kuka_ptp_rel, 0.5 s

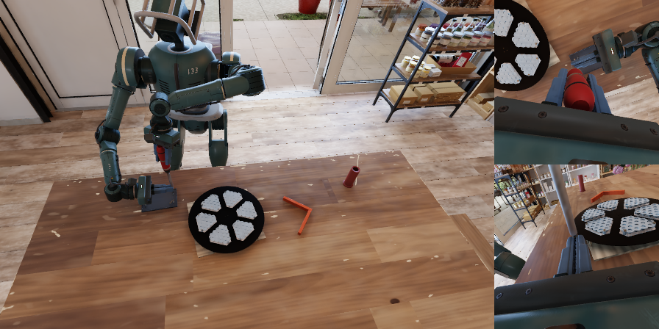R joints 39 21 -42 66 -58 78 -91, 472 -12 99, -23 96 -13, 97 23 0, 2. L joints 118 16 -105 95 -76 73 -125, 474 -5 276, 24 -9 -97, -36 -93 0, 30. Torso joints 361. Base. Camera 1100 282 983, -66 1 -75, -2 100 4

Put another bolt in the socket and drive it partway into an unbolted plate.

R: PTP_REL {A1 0.01, A2 -0.05, A3 -0.03, A4 -0.18, A5 0.00, A6 0.04, A7 -0.13}
R: GRIP(0.0)
L: PTP_REL {A1 2.49, A2 -3.80, A3 -3.68, A4 -1.34, A5 0.76, A6 1.52, A7 22.68}
L: GRIP(0.0)
SET_torso({t1 1.5})
